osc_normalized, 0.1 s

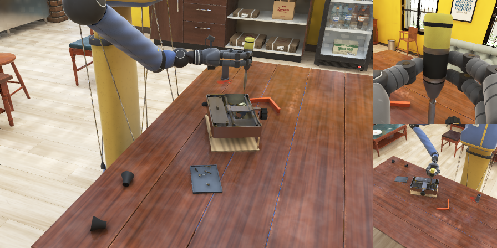R 614 -253 300, 90 43 1, 43 -90 7, 31, tips 0 -27 177, 15 27 178, -15 26 178. Base. Camera 869 -1639 757, -30 82 -48, 94 35 1

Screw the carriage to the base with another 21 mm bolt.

[-0.008, 0.035, -0.038, 0.027, -0.002, -0.007, 0.79, 0.000, 0.000, 0.000, 0.000, 0.000, 0.000, 0.000, 0.000, 0.000, 0.000, 0.000, 0.000]
